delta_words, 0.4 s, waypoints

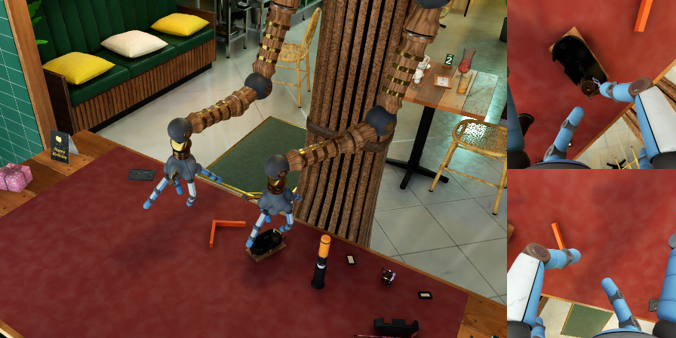R -211 1078 1314, 1 100 0, -55 1 84, 56, tips 0 -38 179, 146 0 157, 0 38 179, -146 0 157. L 126 1148 1258, 5 99 12, -76 -4 65, 44, tips 0 32 179, 146 0 157, 0 -32 178, -146 0 157. Base. Camera 1267, 2 58 81, 100 -4 0

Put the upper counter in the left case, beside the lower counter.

R right 0 open 1i501500500r499500500 L right 1 up 12 tipaway 1 tipright 1 close 1i500500500m500501500r500500500 B500500500
